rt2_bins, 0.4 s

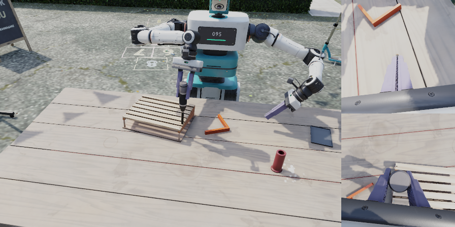R 546 -131 236, 34 -8 -94, -26 -97 -1, 36. L 409 294 75, -5 -64 -77, -99 13 -4, 2. Base. Camera 1634 -20 875, -82 -13 -56, -15 99 0

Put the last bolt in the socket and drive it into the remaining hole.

0 128 128 128 128 128 128 215 135 55 134 80 134 135 255 128 128 128
